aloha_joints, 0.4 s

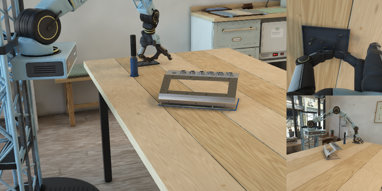R joints -44 57 15 80 -6 32 35, 537 708 24, 1 27 -96, 94 33 10, 0, tips 0 -13 158, 30 112 167, 0 9 159, -30 112 166. Torso joints 464. Camera 409 -1680 579, 3 95 -31, 100 -4 -3
[-0.765, 0.990, 0.263, 1.391, -0.100, 0.555, 0.619, 0.00, 0.000, -0.013, 0.158, 0.030, 0.112, 0.167, 0.000, 0.009, 0.159, -0.030, 0.112, 0.166, 0.464]

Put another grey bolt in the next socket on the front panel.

[-0.772, 0.988, 0.263, 1.379, -0.098, 0.569, 0.624, 0.00, 0.000, -0.012, 0.157, 0.030, 0.117, 0.163, 0.000, 0.007, 0.158, -0.030, 0.111, 0.167, 0.464]
